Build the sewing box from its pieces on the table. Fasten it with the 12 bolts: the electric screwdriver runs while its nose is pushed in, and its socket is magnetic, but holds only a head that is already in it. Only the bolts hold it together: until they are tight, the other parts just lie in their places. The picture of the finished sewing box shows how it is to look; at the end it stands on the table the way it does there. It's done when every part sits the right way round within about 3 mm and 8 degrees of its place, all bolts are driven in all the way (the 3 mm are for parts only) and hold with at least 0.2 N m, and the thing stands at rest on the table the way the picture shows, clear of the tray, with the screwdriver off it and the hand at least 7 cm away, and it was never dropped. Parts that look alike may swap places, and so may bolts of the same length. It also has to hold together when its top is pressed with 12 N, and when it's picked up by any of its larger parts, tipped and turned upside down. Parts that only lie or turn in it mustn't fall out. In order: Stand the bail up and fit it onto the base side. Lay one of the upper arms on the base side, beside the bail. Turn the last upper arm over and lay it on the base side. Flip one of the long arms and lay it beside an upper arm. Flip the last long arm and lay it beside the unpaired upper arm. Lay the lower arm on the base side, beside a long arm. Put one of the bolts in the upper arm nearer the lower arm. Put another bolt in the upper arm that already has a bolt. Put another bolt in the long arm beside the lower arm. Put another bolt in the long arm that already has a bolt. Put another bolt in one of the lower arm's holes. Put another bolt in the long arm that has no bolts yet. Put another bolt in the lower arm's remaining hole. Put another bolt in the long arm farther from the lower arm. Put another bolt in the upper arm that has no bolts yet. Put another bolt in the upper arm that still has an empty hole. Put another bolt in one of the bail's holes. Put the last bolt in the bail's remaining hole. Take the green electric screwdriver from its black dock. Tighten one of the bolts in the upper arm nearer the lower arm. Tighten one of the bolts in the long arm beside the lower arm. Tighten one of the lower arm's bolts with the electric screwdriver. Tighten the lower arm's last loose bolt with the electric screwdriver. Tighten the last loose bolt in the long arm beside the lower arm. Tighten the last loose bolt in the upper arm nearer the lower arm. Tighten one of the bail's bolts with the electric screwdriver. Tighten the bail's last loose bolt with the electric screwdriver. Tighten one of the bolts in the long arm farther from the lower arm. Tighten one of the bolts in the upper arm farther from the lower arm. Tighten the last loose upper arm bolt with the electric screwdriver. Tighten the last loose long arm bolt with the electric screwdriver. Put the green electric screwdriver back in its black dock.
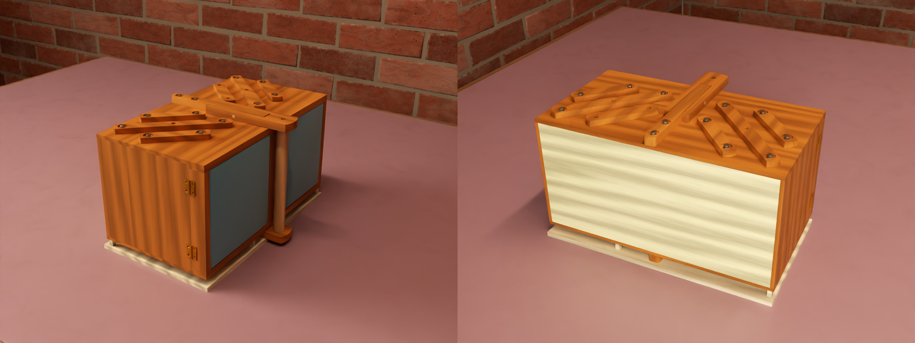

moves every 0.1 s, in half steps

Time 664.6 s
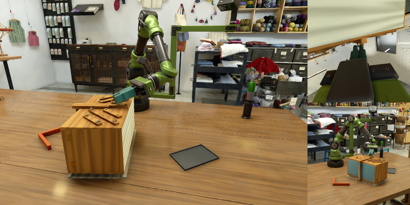C520 R468552401418530452550499414006e494482481

hold
hold
hold
hold
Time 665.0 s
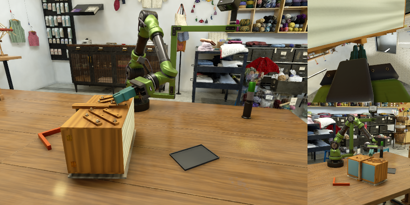C520 R468552401418530452550499414006e494482481

hold
hold
hold
hold
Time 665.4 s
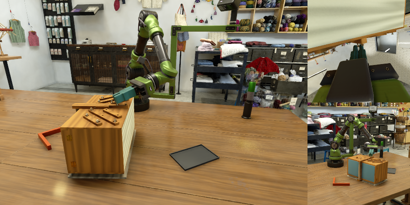C520 R468552401418530452550499414006e494482481

hold
hold
hold
hold
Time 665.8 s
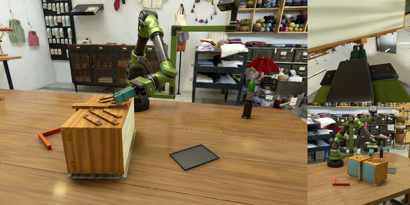C520 R468552401418530452550499414006e494482481

hold
hold
hold
hold
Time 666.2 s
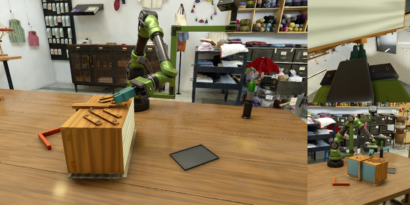C520 R468552401418530452550499414006e494482481

hold
hold
hold
hold
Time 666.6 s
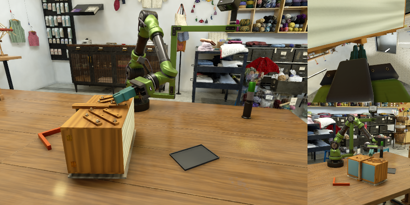C520 R468552401418530452550499414006e494482481

hold
hold
hold
hold
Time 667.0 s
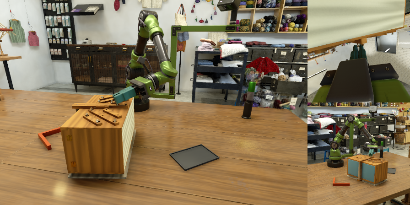C520 R468552401418530452550499414006e494482481

hold
hold
R501500502501500502514
R501500502501500502504
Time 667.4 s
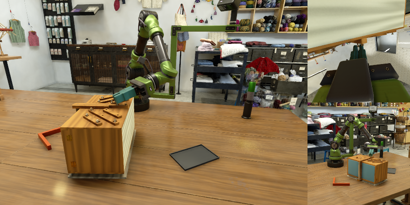C520 R468552401418530452550499414006e494482481

hold
R498502501
hold
hold
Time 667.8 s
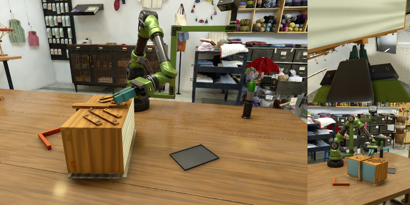C520 R468552401418530452550499414010e494482481

R502498499
R502494499
R502486499500500500540
R514476496500498496540
